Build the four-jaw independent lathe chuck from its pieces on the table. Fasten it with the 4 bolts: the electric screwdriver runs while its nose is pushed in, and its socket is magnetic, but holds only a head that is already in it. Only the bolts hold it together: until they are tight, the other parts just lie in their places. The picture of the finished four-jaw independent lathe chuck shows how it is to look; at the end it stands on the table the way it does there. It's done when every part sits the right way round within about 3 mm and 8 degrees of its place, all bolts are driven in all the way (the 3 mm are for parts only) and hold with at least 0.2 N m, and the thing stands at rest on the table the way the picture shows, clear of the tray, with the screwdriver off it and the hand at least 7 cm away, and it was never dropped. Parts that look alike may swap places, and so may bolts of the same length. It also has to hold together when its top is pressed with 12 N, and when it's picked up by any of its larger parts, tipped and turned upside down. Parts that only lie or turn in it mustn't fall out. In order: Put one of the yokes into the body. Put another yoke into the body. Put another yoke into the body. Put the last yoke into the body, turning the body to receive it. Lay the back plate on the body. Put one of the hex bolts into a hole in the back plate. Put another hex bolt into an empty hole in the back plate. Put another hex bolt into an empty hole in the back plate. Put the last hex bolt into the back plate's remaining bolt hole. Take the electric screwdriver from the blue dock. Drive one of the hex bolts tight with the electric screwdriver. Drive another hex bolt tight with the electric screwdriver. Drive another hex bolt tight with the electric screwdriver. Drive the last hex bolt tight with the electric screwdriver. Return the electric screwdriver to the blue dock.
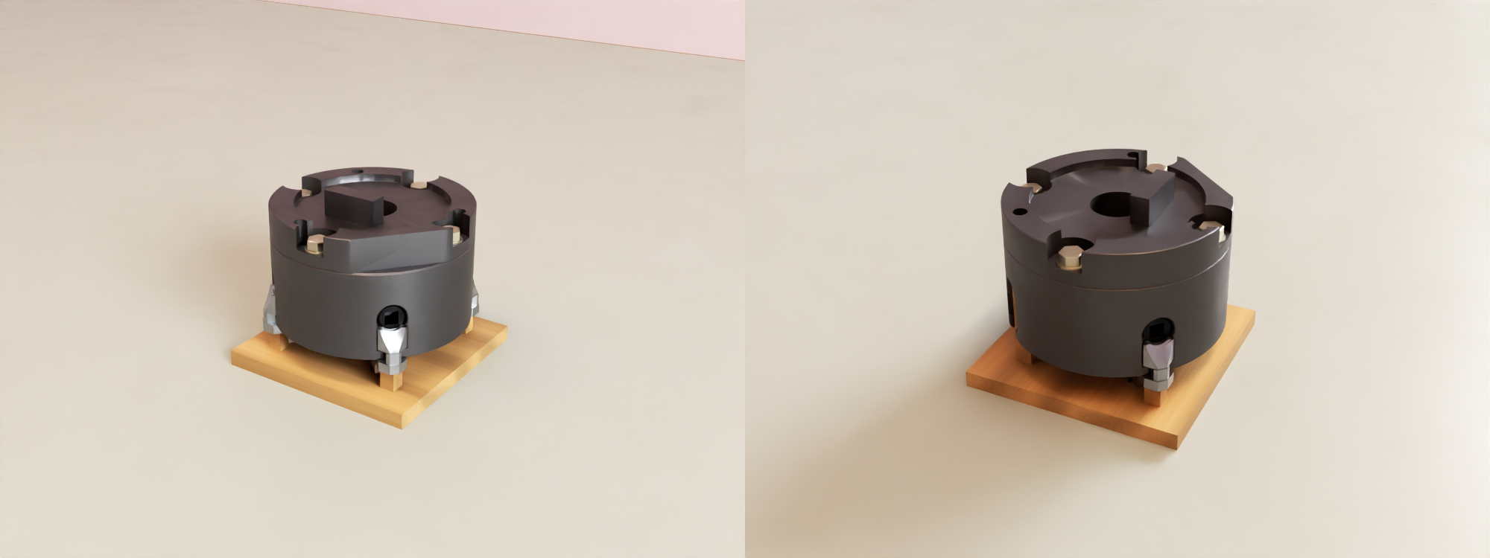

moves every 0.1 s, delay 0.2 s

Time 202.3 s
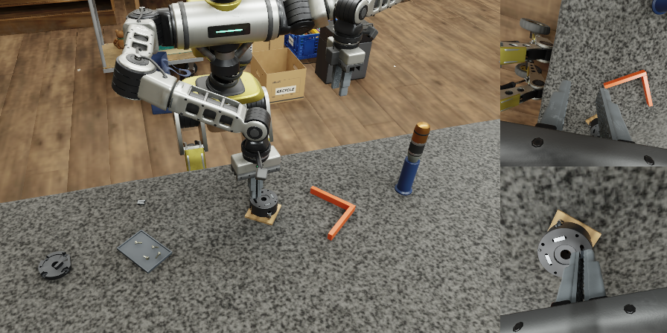C540 R507692452501600500407501463004e439615465 L563646504500600501533501406032e609593559

hold
hold
hold
hold
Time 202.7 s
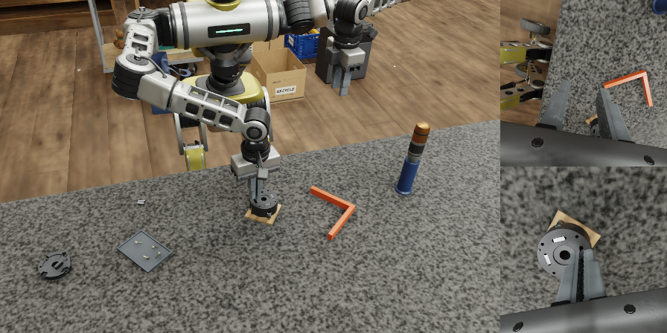C540 R507692452501600500408500461004e439615465 L563646504500600501533501406032e609593559

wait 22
R500501501500500498500
R501501501500500494500
R501503501500500490500
R500504500500500488500
R500504500500500489500
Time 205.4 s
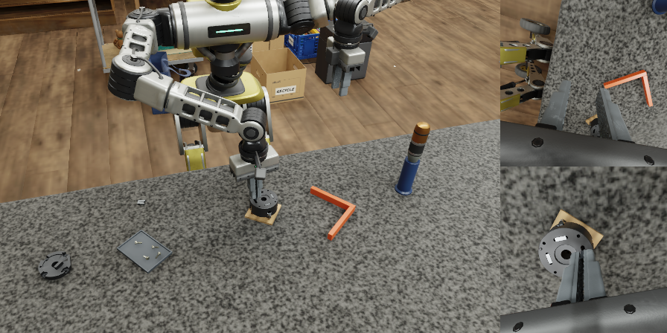C540 R507693452506600500408506461004e437615465 L563646504500600501533501406032e609593559

R501502500500500491500
R501503501500500495500
R500503500
R500503499
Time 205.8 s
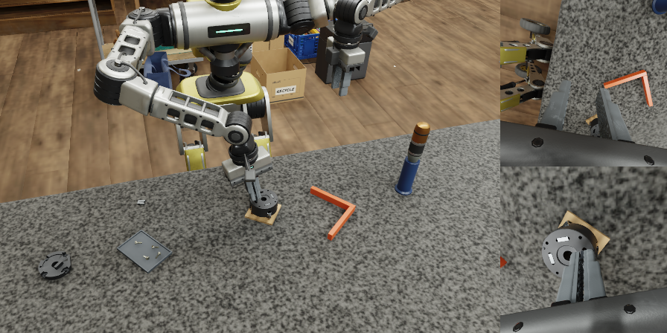C540 R507694452521598500410519461004e428618465 L563646504500600501533501406032e609593559

hold
R500501501
R499501502
hold
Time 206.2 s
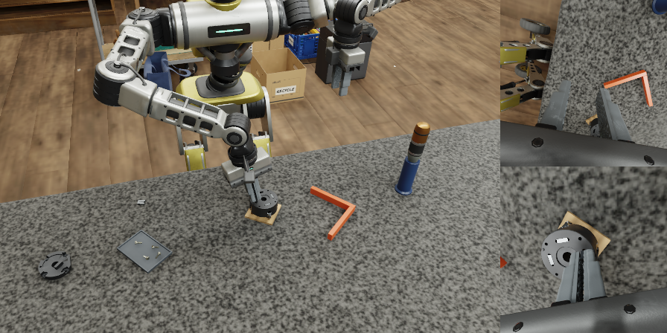C540 R507695452521598500410519461004e428619465 L563646504500600501533501406032e609593559

R498502500500500501500
R498502500500500502500
R498502499500500504500
R500503500501500506500
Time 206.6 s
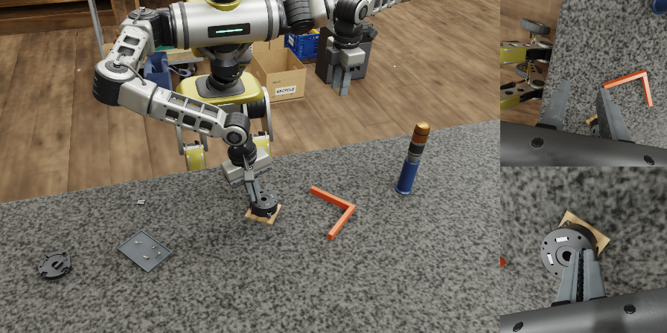C540 R507695452521598499410519461004e428618465 L563646504500600501533501406032e609593559

R501503500501500509500
R501502500501500511500
R502500499501500511500
R502500499500498508500
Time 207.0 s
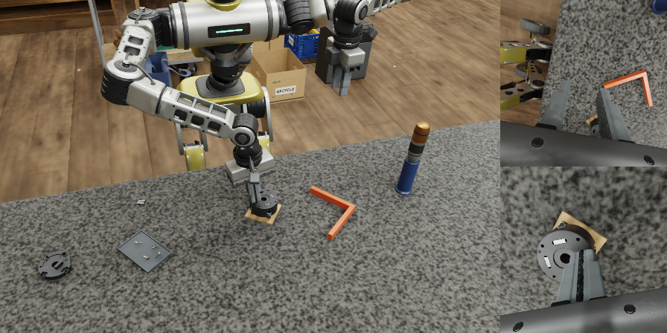C540 R507696452508600501408508461004e435618465 L563646504501600501533501406032e609593559

R501501500499496504500
R500501500499496501500
R500501501499497500500
R499501501
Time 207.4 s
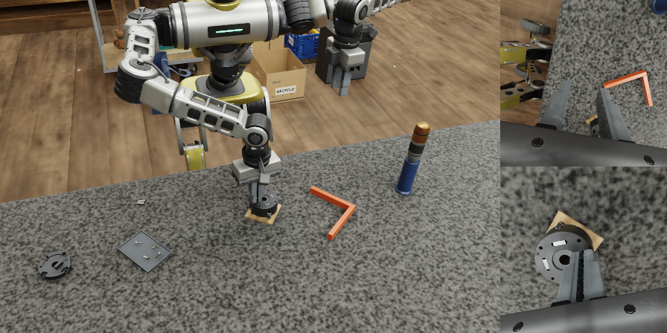C540 R507696452500600500409500458004e440617465 L563646504501600501533501406032e609593559

R499501500500502501500
R500502499500503501500
R500503499500503500500
R500502500500502499500
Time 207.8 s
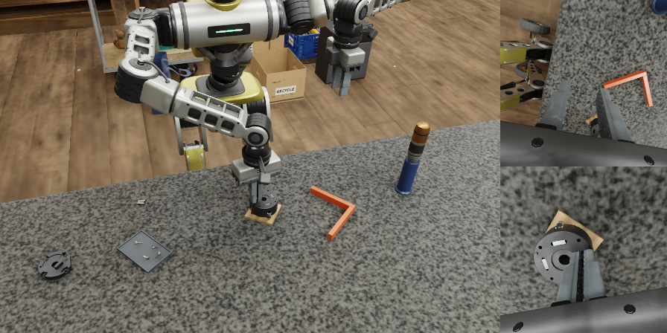C540 R507696452500600500409500458004e440617465 L563646504500600501533501406032e609593559

hold
hold
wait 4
R501500500500501500514
R501500500500501500506
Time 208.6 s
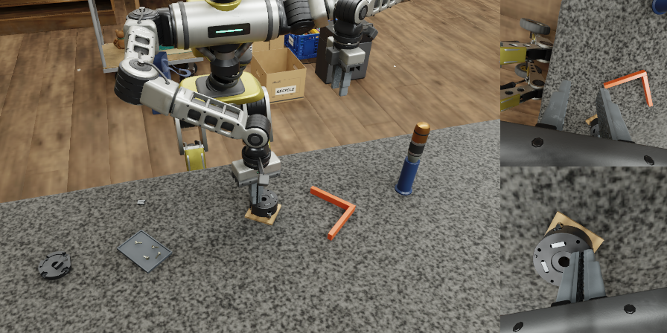C540 R507697452500600500408500460004e440618465 L563646504500600501533501406032e609593559

R500500500
hold
R500499500500500500506
R500495500
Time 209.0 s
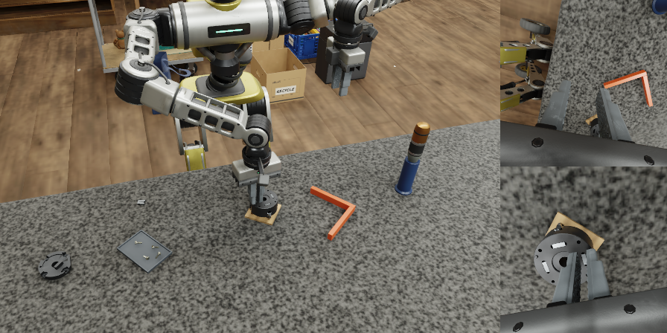C540 R507697452500600500408500461009e440618465 L563646504500600501533501406032e609593559

R500489500500500500512
R500486500
R500487499e500490500
R500492499
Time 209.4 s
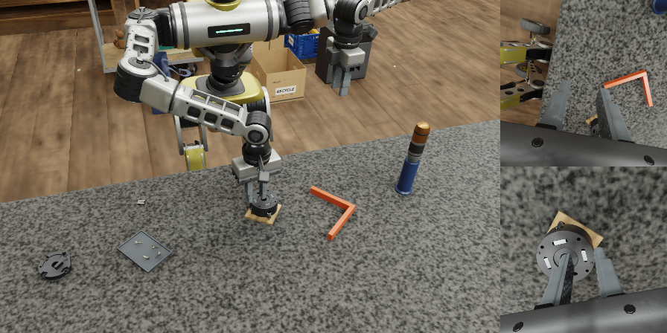C540 R507694452500600500408500461026e440617465 L563646504500600501533501406032e609593559

hold
hold
hold
hold
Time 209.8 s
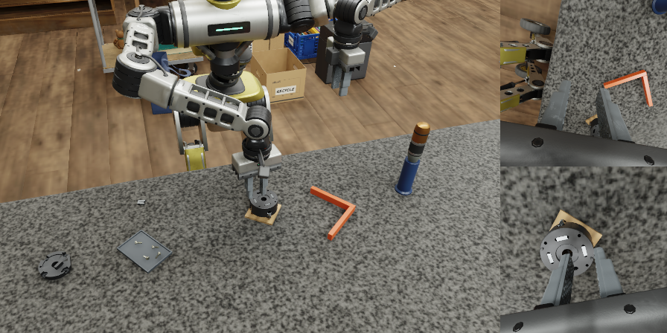C540 R507691452500600500408500461026e440614465 L563646504501600501533501406032e609592559

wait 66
R499495500500501500500
R497488501500504500504
R492487501500513500500
R487493502500522500500
R483497501499528500500
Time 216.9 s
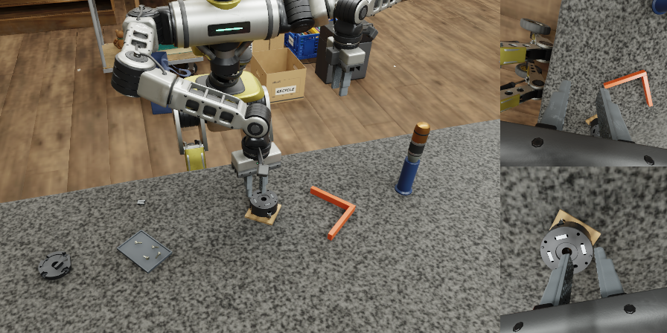C540 R507689452500600500407500463030e439613465 L563646504500600501533501406032e609592559

R481498501499530500500
R481498501499531500500
R481498501500531501500e485492502
R481498501500531500500
